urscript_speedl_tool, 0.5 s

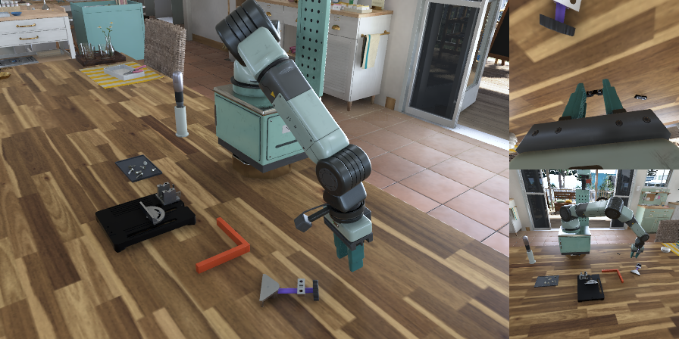R 199 563 664, 18 98 10, -41 -2 91, 33. Camera 613, 0 47 88, 100 -1 0

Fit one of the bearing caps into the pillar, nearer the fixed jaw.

speedl(in_tool([0.106, 0.155, -0.053, -0.50, 0.28, 0.61]), a=5)
rq_move(255)
